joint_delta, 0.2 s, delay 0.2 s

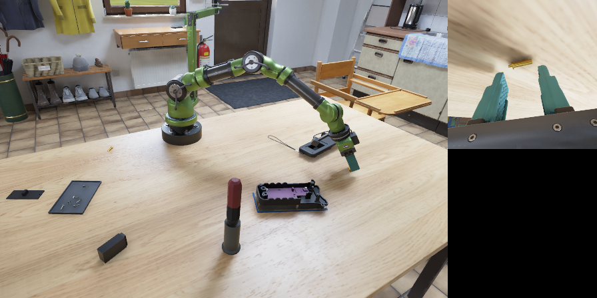R joints -2 62 -17 58 28 39 -48, 680 -43 31, 52 7 -85, -15 99 0, 42. Camera 453 -982 584, -22 83 -52, 96 28 3

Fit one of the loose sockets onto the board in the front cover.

R506514509493505490494460
